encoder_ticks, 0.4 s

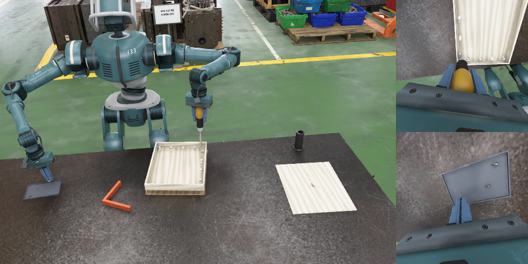R joints 63 59 -84 86 -95 65 23, 480 -333 45, 5 17 -98, 5 -99 -16, 2. L joints 75 80 -71 120 -91 93 18, 367 353 223, 2 -1 -100, -37 -93 0, 36. Torso joints 406. Base. Camera 1708 281 1035, -84 4 -55, 7 100 -4
2769,2720,1094,3024,968,2791,2305,2,2896,2959,1238,3417,1016,3109,2251,36,406,0,0,2048

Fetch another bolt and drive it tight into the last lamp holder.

2705,2735,1129,3076,1090,2644,2052,0,2942,2812,1241,3417,1024,3168,2389,0,408,0,0,2048
